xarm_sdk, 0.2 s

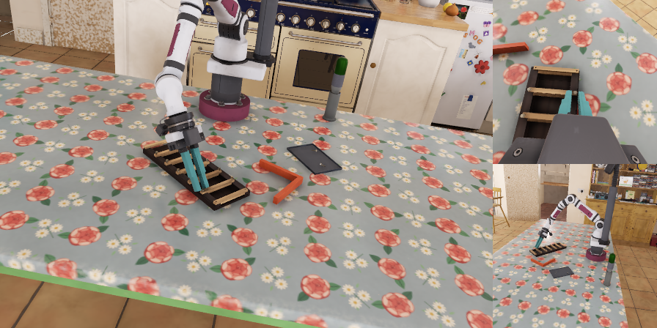R 510 32 34, 33 44 -83, 77 -64 -4, 12. Camera 1395 191 644, -86 -6 -51, -13 98 12
arm.set_servo_cartesian([509.8, 32.1, 34.2, -177.5, -33.5, 49.0])
arm.set_gripper_position(129)

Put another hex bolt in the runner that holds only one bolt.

arm.set_servo_cartesian([509.7, 31.8, 34.0, -177.6, -33.2, 48.9])
arm.set_gripper_position(156)
